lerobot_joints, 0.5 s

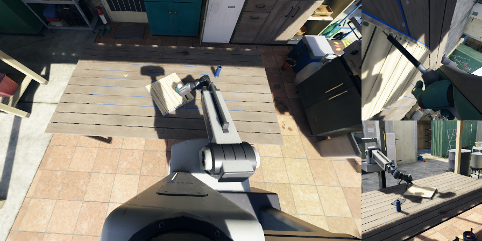R joints -4 69 29 64 -76 157, 564 223 131, 62 71 -32, -78 51 -38, 0, tips 35 65 102, 18 32 74, 5 29 74, -8 26 68, -20 28 68. Torso joints 690. Base. Camera 10 173 884, 36 1 -93, 3 -100 0
{"j1.pos": -3.7, "j2.pos": 69.4, "j3.pos": 28.8, "j4.pos": 64.0, "j5.pos": -75.6, "j6.pos": 157.3, "grip.pos": 0, "thumb_x.pos": 35.1, "thumb_y.pos": 65.3, "thumb_z.pos": 101.8, "index_x.pos": 18.3, "index_y.pos": 31.8, "index_z.pos": 74.4, "middle_x.pos": 5.1, "middle_y.pos": 29.1, "middle_z.pos": 73.9, "ring_x.pos": -8.4, "ring_y.pos": 26.1, "ring_z.pos": 68.3, "little_x.pos": -19.5, "little_y.pos": 27.6, "little_z.pos": 67.8, "t1.pos": 690.2, "forward.pos": 0.0, "left.pos": 0.0, "turn_left.pos": 0.0}

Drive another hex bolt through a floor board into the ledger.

{"j1.pos": 3.9, "j2.pos": 65.5, "j3.pos": 41.9, "j4.pos": 77.4, "j5.pos": -86.6, "j6.pos": 148.8, "grip.pos": 0, "thumb_x.pos": 34.1, "thumb_y.pos": 67.2, "thumb_z.pos": 99.8, "index_x.pos": 19.6, "index_y.pos": 31.8, "index_z.pos": 74.0, "middle_x.pos": 5.2, "middle_y.pos": 29.1, "middle_z.pos": 73.8, "ring_x.pos": -8.4, "ring_y.pos": 27.9, "ring_z.pos": 55.4, "little_x.pos": -18.6, "little_y.pos": 28.6, "little_z.pos": 49.8, "t1.pos": 690.3, "forward.pos": 0.1, "left.pos": 0.1, "turn_left.pos": 0.0}
